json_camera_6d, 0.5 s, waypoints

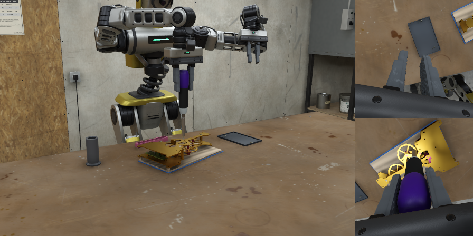R 19 -96 1140, 1 97 25, -89 13 -44, 35. L 306 -233 1472, 0 97 -23, -99 -2 -11, 20. Base. Camera 450, -1 -97 -25
{"right": {"position": [0.019, -0.096, 1.140], "rotation": [0.458, 0.212, -0.863, -0.889, 0.125, -0.441], "gripper": 0.035}, "left": {"position": [0.306, -0.233, 1.472], "rotation": [0.117, -0.233, -0.965, -0.993, -0.024, -0.115], "gripper": 0.020}, "base": [0.000, 0.000, 0.000]}

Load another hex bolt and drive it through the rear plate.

{"right": {"position": [0.016, -0.084, 1.133], "rotation": [0.459, 0.209, -0.864, -0.888, 0.123, -0.442], "gripper": 0.000}, "left": {"position": [0.317, -0.251, 1.479], "rotation": [0.194, -0.187, -0.963, -0.976, 0.063, -0.209], "gripper": 0.020}, "base": [0.000, 0.000, 0.000]}
